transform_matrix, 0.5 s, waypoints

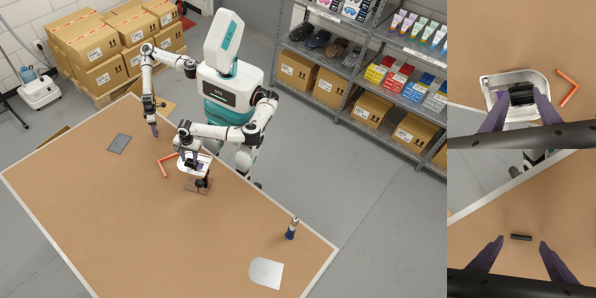R 282 -399 48, 0 0 -100, 74 68 0, 82. L 459 23 237, 0 0 -100, 25 -97 0, 53. Base. Camera 1198 712 1615, -52 -33 -79, -54 84 0
right matrix: -0.675 0.737 -0.001 0.282 0.737 0.675 0.003 -0.399 0.003 0.001 -1.000 0.048; gripper: 0.082
left matrix: 0.969 0.247 0.000 0.459 0.247 -0.969 0.000 0.023 0.000 0.000 -1.000 0.237; gripper: 0.053
base: 0.000 0.000 0.000

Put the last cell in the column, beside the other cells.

left matrix: 0.967 0.256 0.000 0.458 0.256 -0.967 0.000 0.023 0.000 0.000 -1.000 0.224; gripper: 0.043
